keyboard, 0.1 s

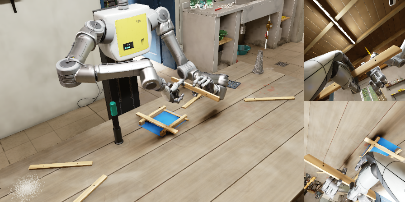R 112 622 1172, 79 6 62, -10 100 2, 26, tips 15 22 122, 17 80 124, 7 47 80, -10 43 72. L 159 624 1174, -74 2 -67, -6 99 10, 9, tips 17 -33 122, 18 -68 123, 7 -49 68, -11 -46 60. Base. Camera 876, -4 50 87, 100 7 0

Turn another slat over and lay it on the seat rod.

R> a14 r1 s10 k2 q1 l1 L> d2 f2 w4 i1 l1 x9
